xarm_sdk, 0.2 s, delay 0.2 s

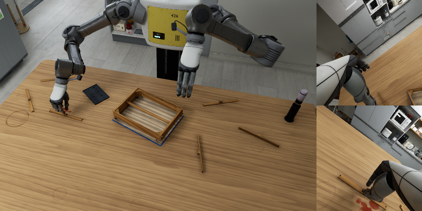R 575 -449 808, 1 0 -100, 100 -9 1, 1, tips 16 37 134, 17 63 136, 7 47 81, -11 44 72. L 618 182 1180, 0 0 -100, -100 0 0, 104, tips 9 10 133, 25 -112 135, 7 -113 135, -11 -113 131. Base. Camera 1333 275 1816, -66 -18 -73, -26 97 -1
right.set_servo_cartesian([575.2, -448.7, 807.5, 179.6, -0.1, 84.6])
right.set_gripper_position(11)
right.move_thumb(16.4, 37.5, 134.3)
right.move_index(17.1, 63.2, 135.7)
right.move_middle(6.5, 47.0, 80.8)
right.move_ring(-11.0, 43.7, 71.7)
left.set_servo_cartesian([618.2, 181.7, 1179.9, 179.9, 0.1, -90.0])
left.set_gripper_position(850)
left.move_thumb(8.8, 9.9, 133.1)
left.move_index(24.9, -112.5, 134.8)
left.move_middle(6.5, -112.6, 135.3)
left.move_ring(-11.4, -113.2, 131.3)
base.move(0.0, 0.0, 0.0)

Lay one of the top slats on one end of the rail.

right.set_servo_cartesian([584.7, -457.3, 813.0, 179.6, -0.2, 83.7])
right.set_gripper_position(96)
right.move_thumb(15.4, 30.5, 134.3)
right.move_index(15.9, 69.4, 135.7)
right.move_middle(6.6, 47.1, 79.9)
right.move_ring(-11.0, 43.7, 71.8)
left.set_servo_cartesian([618.5, 181.6, 1179.7, 179.9, 0.1, -90.0])
